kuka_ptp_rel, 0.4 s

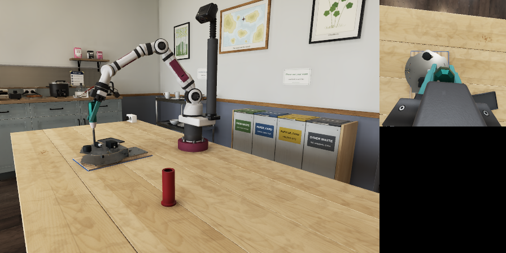R joints 21 29 92 3 42 -42, 498 -154 194, 41 0 -91, 0 -100 0, 31. Camera 809 1027 377, -60 -78 -19, -80 61 1

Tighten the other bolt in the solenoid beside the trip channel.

GRIP(0.2)
